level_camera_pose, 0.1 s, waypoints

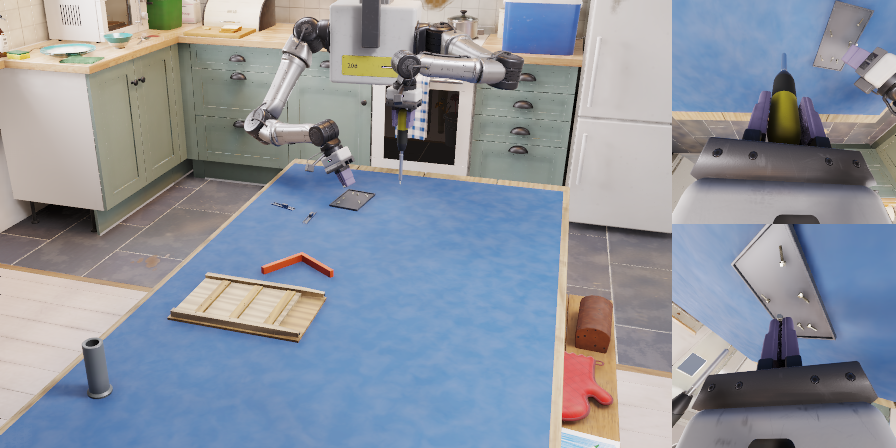R 40 821 2161, 45 85 -29, -56 52 65, 2. L 201 609 2107, 0 100 1, -90 -1 44, 32. Base. Camera 877, 0 41 91, 100 0 0
R510705790545585471444552565002 L550652777500600501410499544032 B500500500

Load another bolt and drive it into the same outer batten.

R505704791551578463430562534000 L533652776499600500410499545000
